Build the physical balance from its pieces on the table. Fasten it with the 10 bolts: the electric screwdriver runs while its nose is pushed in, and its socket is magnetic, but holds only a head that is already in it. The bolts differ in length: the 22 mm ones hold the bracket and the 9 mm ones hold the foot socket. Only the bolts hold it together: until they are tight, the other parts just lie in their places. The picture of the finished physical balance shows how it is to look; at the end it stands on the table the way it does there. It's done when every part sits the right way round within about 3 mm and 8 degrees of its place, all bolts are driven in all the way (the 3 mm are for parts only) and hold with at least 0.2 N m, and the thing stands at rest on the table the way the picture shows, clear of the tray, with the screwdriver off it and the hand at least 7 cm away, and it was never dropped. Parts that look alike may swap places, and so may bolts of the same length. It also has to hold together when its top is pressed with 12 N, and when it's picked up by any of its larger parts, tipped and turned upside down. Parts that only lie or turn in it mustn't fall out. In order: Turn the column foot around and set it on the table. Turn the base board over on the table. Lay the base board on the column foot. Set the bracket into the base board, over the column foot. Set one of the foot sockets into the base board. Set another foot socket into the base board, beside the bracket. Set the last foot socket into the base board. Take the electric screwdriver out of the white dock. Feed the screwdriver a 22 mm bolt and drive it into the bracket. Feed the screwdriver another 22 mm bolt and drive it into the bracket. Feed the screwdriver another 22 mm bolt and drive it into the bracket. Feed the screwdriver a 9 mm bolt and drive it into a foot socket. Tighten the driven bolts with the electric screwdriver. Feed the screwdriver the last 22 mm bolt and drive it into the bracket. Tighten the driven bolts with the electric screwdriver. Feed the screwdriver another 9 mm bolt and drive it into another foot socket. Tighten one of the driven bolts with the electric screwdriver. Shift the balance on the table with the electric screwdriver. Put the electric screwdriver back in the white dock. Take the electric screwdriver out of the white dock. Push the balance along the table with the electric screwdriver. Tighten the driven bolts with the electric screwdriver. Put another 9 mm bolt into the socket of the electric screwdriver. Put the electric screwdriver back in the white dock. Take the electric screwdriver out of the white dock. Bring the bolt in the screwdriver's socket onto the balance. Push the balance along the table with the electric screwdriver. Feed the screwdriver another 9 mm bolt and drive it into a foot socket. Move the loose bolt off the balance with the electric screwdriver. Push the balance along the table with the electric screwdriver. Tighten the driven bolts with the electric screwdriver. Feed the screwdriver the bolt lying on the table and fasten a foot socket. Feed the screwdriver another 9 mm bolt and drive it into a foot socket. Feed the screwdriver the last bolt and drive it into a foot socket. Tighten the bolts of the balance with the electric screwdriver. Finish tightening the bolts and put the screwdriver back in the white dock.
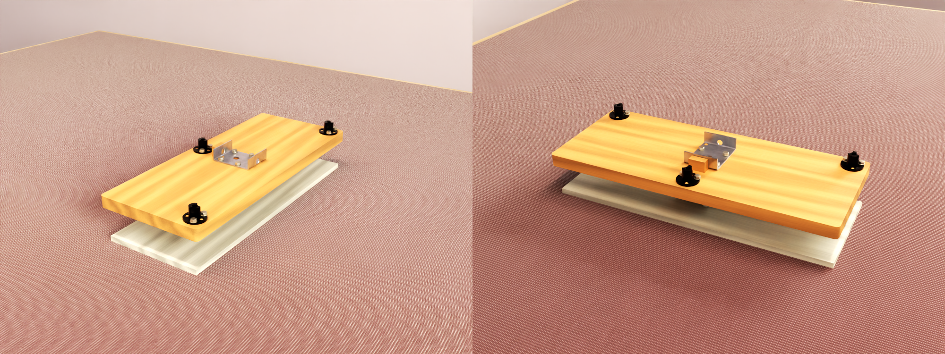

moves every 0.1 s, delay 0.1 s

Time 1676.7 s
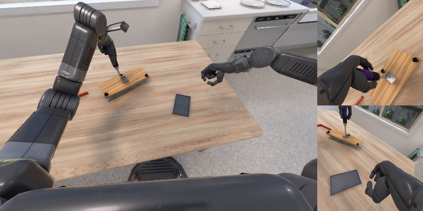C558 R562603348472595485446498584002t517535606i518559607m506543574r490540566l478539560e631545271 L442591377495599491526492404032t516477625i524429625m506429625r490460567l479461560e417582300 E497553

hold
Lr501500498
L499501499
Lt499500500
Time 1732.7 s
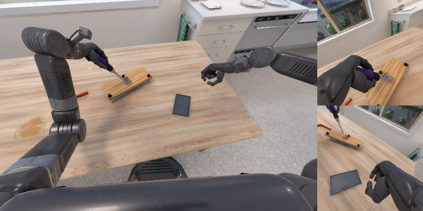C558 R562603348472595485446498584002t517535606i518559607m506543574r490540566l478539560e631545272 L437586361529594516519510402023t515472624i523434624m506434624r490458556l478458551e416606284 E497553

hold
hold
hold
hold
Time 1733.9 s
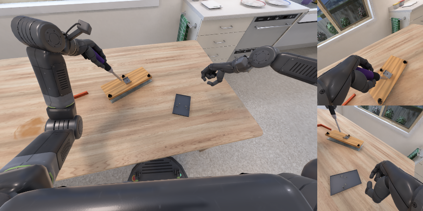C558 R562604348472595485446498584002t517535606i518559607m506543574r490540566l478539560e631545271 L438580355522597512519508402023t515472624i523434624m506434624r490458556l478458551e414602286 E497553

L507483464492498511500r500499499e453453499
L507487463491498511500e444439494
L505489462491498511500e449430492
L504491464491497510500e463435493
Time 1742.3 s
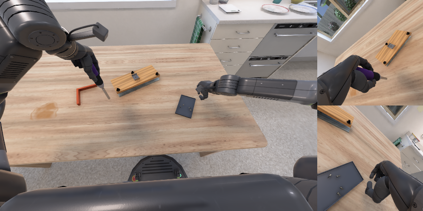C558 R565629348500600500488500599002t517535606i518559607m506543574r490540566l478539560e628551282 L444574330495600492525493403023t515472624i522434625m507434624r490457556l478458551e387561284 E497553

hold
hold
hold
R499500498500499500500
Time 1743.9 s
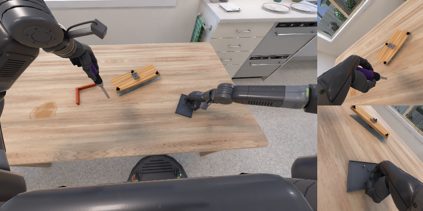C558 R547636334495599491438504579002t517535606i518559607m506543574r490540566l478539560e622549281 L439568329495600492525493403023t515472624i522434625m507434624r490457556l478458551e382555284 E497553

R497503503
R497501503 Lt502478492
R496500503
R496499504
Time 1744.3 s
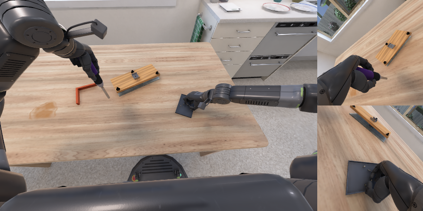C558 R546637335495599491438504579002t517535606i518559607m506543574r490540566l478539560e621550283 L439568329495600492525493403023t515472624i523434625m507434624r490457556l478458551e382555284 E497553

R496499504
R497499504 Li498509497
R497499503
R496499504
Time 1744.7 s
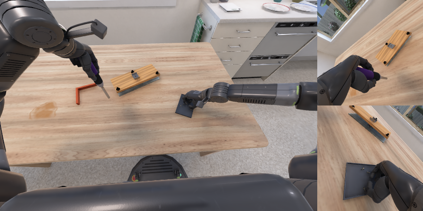C558 R545637337495599491439504579002t517535606i518559607m506543574r490540566l478539560e620550285 L439568329495600492525493403023t516472623i523434625m507434624r490457556l478458551e382555284 E497553

R496499504
R496498503 Li499509498
R496496502
R498493503
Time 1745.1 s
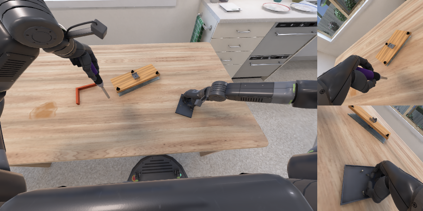C558 R543637338495599491438504579002t517535606i518559607m506543574r490540566l478539560e618550287 L439568329495600492525493403023t516472623i523434625m507434624r490457556l478458551e382555284 E497553

R502488505
R506483509
R511481515
R514481521
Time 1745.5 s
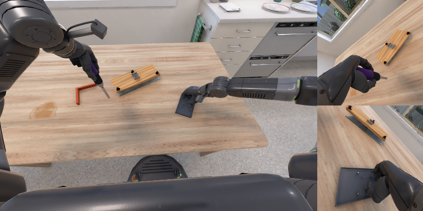C558 R545631343495599491439504579002t517535606i518559607m506543574r490540566l478539560e618546287 L439568329495600492525493403023t516472623i523434625m507434624r490457556l478458551e382555284 E497553

R516480524
R515480523
R513483518
R509488512
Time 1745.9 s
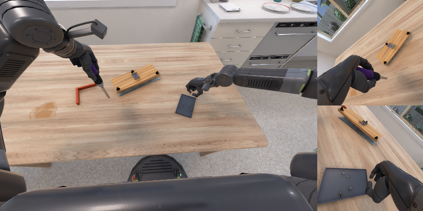C558 R551624352495599491438504579002t517535606i518559607m506543574r490540566l478539560e618543286 L439568329495600492525493403023t516472623i523434625m507434624r490457556l478458551e382555283 E497553

R505493506
hold
hold
hold
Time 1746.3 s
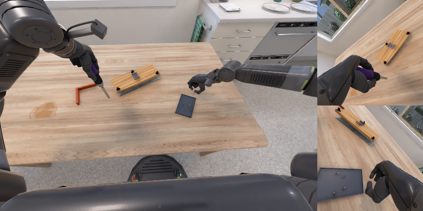C558 R552623353495599491438504579002t517535606i518559607m506543574r490540566l478539560e618543286 L439568329495600492525493403023t516472623i523434625m507434624r490457556l478458551e382555283 E497553

hold
hold
hold
hold
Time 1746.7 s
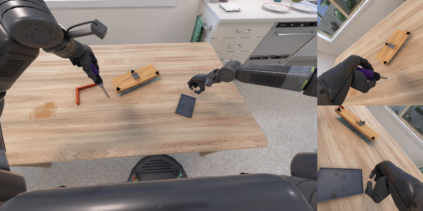C558 R552623353495599491438504579002t517535606i518559607m506543574r490540566l478539560e618543286 L439568329495600492525493403023t516472623i523434625m507434624r490457556l478458551e382555283 E497553

hold
hold
hold
hold
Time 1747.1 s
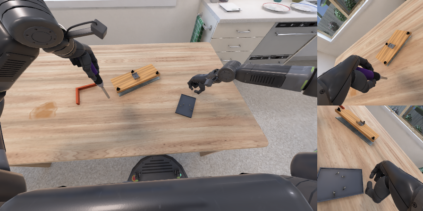C558 R552623353495599491438504579002t517535606i518559607m506543574r490540566l478539560e618543286 L439568329495600492525493403023t516472623i523434625m507434624r490457556l478458551e382555283 E497553

hold
hold
hold
hold
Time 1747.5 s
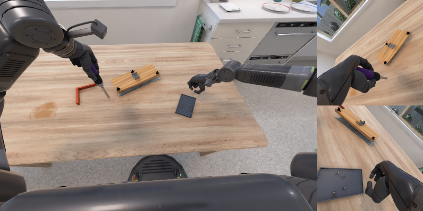C558 R552623353495599491438504579002t517535606i518559607m506543574r490540566l478539560e618543286 L439568329495600492525493403023t516472623i523434625m507434624r490457556l478458551e382555283 E497553

hold
hold
hold
hold
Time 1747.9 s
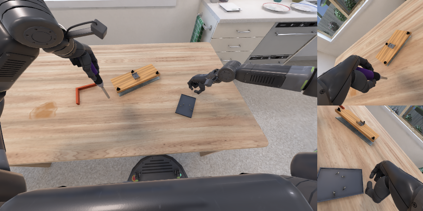C558 R552623353495599491438504579002t517535606i518559607m506543574r490540566l478539560e618543286 L439568329495600492525493403023t516472623i523434625m507434624r490457556l478458551e382555283 E497553

hold
hold
hold
hold
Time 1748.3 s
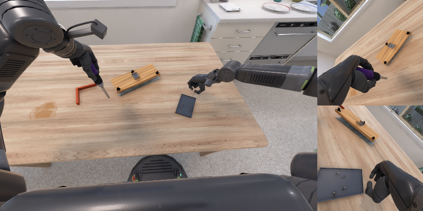C558 R552623353495599491438504579002t517535606i518559607m506543574r490540566l478539560e618543286 L439568329495600492525493403023t516472623i523434625m507434624r490457556l478458551e382555283 E497553

hold
hold
hold
hold
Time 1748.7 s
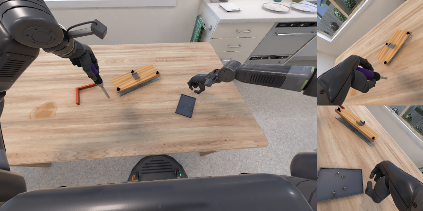C558 R552623353495599491438504579002t517535606i518559607m506543574r490540566l478539560e618543286 L439568329495600492525493403023t516472623i523434625m507434624r490457556l478458551e382555283 E497553

hold
hold
hold
hold
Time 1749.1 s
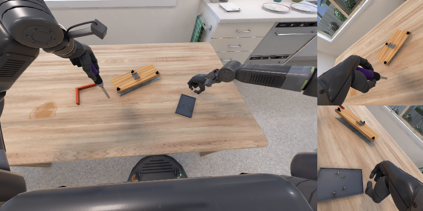C558 R552623353495599491438504579002t517535606i518559607m506543574r490540566l478539560e618543286 L439568329495600492525493403023t516472623i523434625m507434624r490457556l478458551e382555283 E497553

hold
hold
hold
hold
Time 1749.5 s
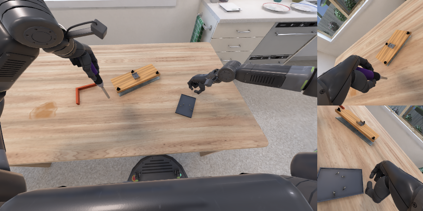C558 R552623353495599491438504579002t517535606i518559607m506543574r490540566l478539560e618543286 L439568329495600492525493403023t516472623i523434625m507434624r490457556l478458551e382555283 E497553

hold
Lm499511496
hold
hold
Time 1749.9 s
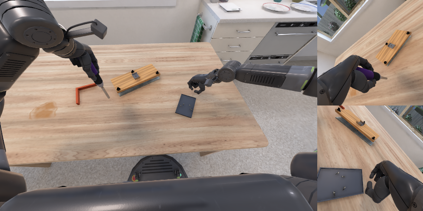C558 R552623353495599491438504579002t517535606i518559607m506543574r490540566l478539560e618543286 L439568329495600492525493403023t516472623i523434625m507434625r490457556l478458551e382555283 E497553

hold
hold
hold
R499499498
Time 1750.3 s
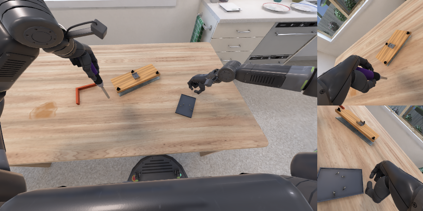C558 R552623353495599491438504579002t517535606i518559607m506543574r490540566l478539560e618543286 L439568329495600492525493403023t516472623i523434625m506434625r490457556l478458551e382555283 E497553

R493501492501504500500
R485504483502508501500t500499500i500501500
R477507475503512501500e503510497
R473509470503514501500
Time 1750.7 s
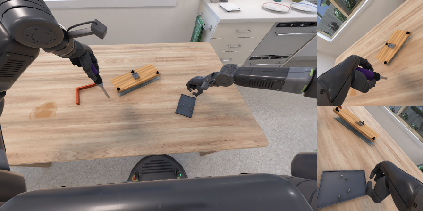C558 R548624349494600493444502583002t517534606i518559607m506543574r490540566l478539560e619543286 L439568329495600492525493403023t516472623i523434625m506434625r490457556l478458551e382555283 E497553

R470511468503516502500t500499500i500501500
R470513468503517502500
R475516473503515502500
R485518484503509502500
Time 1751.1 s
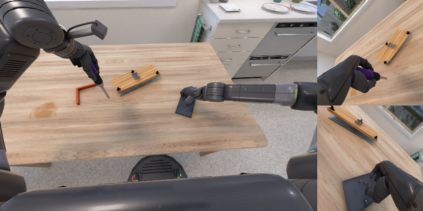C557 R535627339491600498464498593004t517533606i518560607m506543574r490540566l478539560e616549288 L437565331495600492524493403023t516472623i523434625m506434625r490457556l478458551e380552286 E497553

R494518494502504501500
R499514498
R500508498
R501504497
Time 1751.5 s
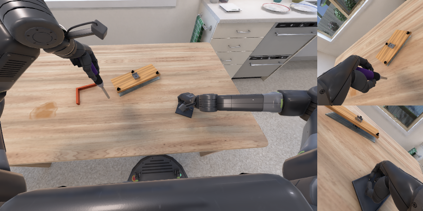C557 R532633336490599501470496595004t517533606i518560607m506543574r490540566l478539560e614556289 L437565331495600492524493403023t516472623i523434625m506434625r490457556l478458551e380552286 E497553

R501502495
R502501494
R502500493
R502499493
